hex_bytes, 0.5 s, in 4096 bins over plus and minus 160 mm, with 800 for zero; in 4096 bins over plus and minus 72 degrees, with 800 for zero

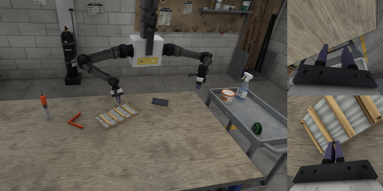R -149 902 1291, 29 86 -42, -93 15 -33, 6. L 547 801 1448, 0 100 0, 45 0 89, 39. Base. Camera 969, 4 54 84, 100 -6 0

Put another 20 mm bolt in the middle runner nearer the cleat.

800ACB80288F87751BF71800800800800800800954800800800
